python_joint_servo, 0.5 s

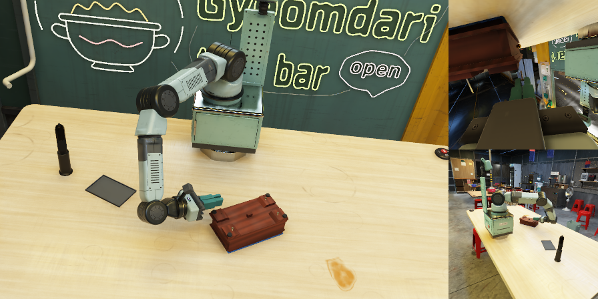R joints 34 84 29 69 20 94 37, 429 -9 874, -50 85 -16, -86 -51 0, 6. Camera 1511 -35 1917, -79 2 -61, -4 99 9
arm.servo_j([0.587, 1.466, 0.503, 1.207, 0.356, 1.638, 0.645])
arm.gripper.move(0.006)

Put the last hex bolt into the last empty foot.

arm.servo_j([0.565, 1.486, 0.507, 1.152, 0.364, 1.659, 0.662])
arm.gripper.move(0.000)
